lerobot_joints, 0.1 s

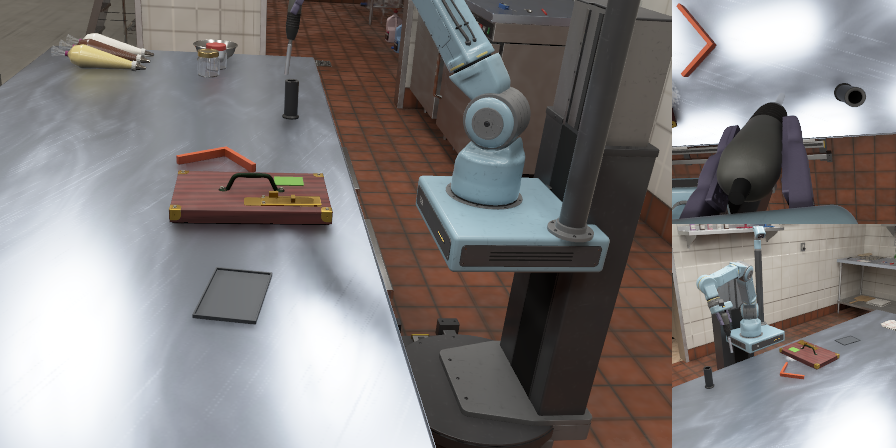R joints 37 35 -34 69 17 94 76, 465 -456 317, 44 8 -90, 6 -100 -7, 33. Torso joints 431. Base. Camera 579 1364 586, -13 -89 -43, -99 11 7
{"j1.pos": 37.0, "j2.pos": 34.8, "j3.pos": -34.3, "j4.pos": 68.7, "j5.pos": 17.5, "j6.pos": 93.7, "j7.pos": 76.0, "grip.pos": 46, "t1.pos": 431.4, "forward.pos": 0.0, "left.pos": 0.0, "turn_left.pos": 0.0}

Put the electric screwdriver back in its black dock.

{"j1.pos": 41.1, "j2.pos": 40.9, "j3.pos": -36.5, "j4.pos": 57.0, "j5.pos": 16.2, "j6.pos": 97.7, "j7.pos": 81.4, "grip.pos": 0, "t1.pos": 431.5, "forward.pos": 0.0, "left.pos": -0.1, "turn_left.pos": 0.0}
